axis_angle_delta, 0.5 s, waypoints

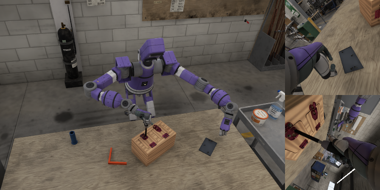R 590 -133 305, 95 3 -32, -6 100 -7, 0, tips 65 96 78, 21 30 72, 6 27 61, -11 24 57. L 635 428 132, 0 1 -100, -76 65 1, 7, tips 17 -31 107, 18 -62 108, 6 -43 74, -10 -40 66. Base. Camera 1486 -469 1386, -73 23 -64, 27 96 3

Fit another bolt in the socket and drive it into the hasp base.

right position: 0.0 -0.1 -0.1; rotation: -0.34 -0.92 0.17 0.2; thumb: 0.0 -0.1 0.2; index: 0.1 0.0 -0.5; middle: -0.1 0.3 -0.2; ring: 0.0 0.3 -0.6
left position: 0.0 0.0 0.1; rotation: 0.96 0.21 0.19 0.2; gripper: 0.7; thumb: 0.0 0.0 0.0; index: 0.0 0.0 0.0; middle: 0.0 0.0 0.0; ring: 0.0 0.0 0.0
base: 0.0 0.0 0.0
